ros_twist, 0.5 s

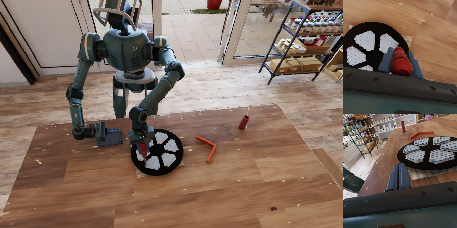R 473 -12 99, -24 96 -13, 97 24 0, 2. L 655 170 200, 25 7 -97, 29 -96 0, 30. Base. Camera 1100 282 983, -66 1 -75, -2 100 4

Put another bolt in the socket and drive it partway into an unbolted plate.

right_twist: {linear: {x: 0.000, y: 0.000, z: 0.000}, angular: {x: 0.00, y: 0.00, z: 0.00}}
right_gripper: {position: 0.000}
left_twist: {linear: {x: 0.000, y: -0.001, z: 0.006}, angular: {x: 0.00, y: 0.00, z: 0.00}}
left_gripper: {position: 0.000}
cmd_vel: {linear: {x: 0.000, y: 0.000}, angular: {z: 0.000}}
